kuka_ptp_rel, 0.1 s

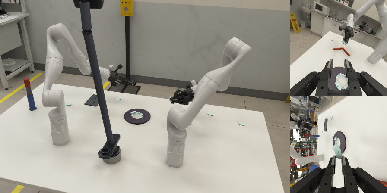R joints -46 48 -29 109 -38 59 60, 447 -259 150, 0 85 -52, 17 -52 -84, 15. L joints -20 53 -28 107 -71 59 130, 503 47 200, 0 -97 -25, -93 -9 34, 31. Camera -1001 -411 991, 85 20 -49, 24 -97 2

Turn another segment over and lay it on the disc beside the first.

R: PTP_REL {A1 0.53, A2 2.93, A3 -2.55, A4 -0.08, A5 -1.84, A6 -1.41, A7 3.74}
R: GRIP(9.0)
L: PTP_REL {A1 -0.18, A2 2.97, A3 -1.22, A4 -0.37, A5 -1.21, A6 0.94, A7 3.31}
